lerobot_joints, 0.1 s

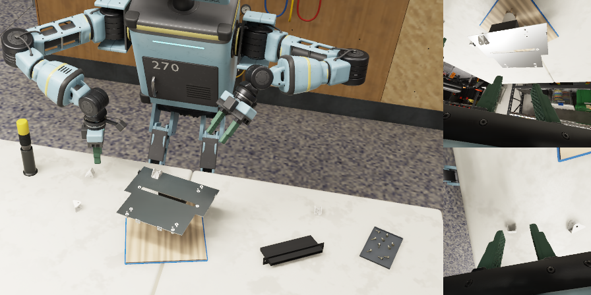R joints 111 49 -108 123 -102 74 -30, 392 -207 107, 0 0 -100, 97 26 0, 42. L joints 126 70 -98 138 -108 51 -144, 448 187 305, 54 -45 -71, 64 77 0, 48. Torso joints 444. Base. Camera 1799 350 1291, -79 -9 -60, -16 98 7
{"right_j1.pos": 110.7, "right_j2.pos": 48.9, "right_j3.pos": -108.3, "right_j4.pos": 122.8, "right_j5.pos": -101.7, "right_j6.pos": 74.1, "right_j7.pos": -29.6, "right_grip.pos": 38, "left_j1.pos": 126.4, "left_j2.pos": 69.8, "left_j3.pos": -98.3, "left_j4.pos": 137.8, "left_j5.pos": -107.9, "left_j6.pos": 51.1, "left_j7.pos": -143.5, "left_grip.pos": 43, "t1.pos": 444.0, "forward.pos": 0.0, "left.pos": 0.0, "turn_left.pos": 0.0}

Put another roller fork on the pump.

{"right_j1.pos": 109.1, "right_j2.pos": 52.7, "right_j3.pos": -110.7, "right_j4.pos": 123.7, "right_j5.pos": -104.7, "right_j6.pos": 71.9, "right_j7.pos": -24.6, "right_grip.pos": 38, "left_j1.pos": 125.8, "left_j2.pos": 69.6, "left_j3.pos": -98.7, "left_j4.pos": 137.6, "left_j5.pos": -108.4, "left_j6.pos": 50.9, "left_j7.pos": -143.4, "left_grip.pos": 43, "t1.pos": 446.4, "forward.pos": 0.0, "left.pos": 0.0, "turn_left.pos": 0.0}
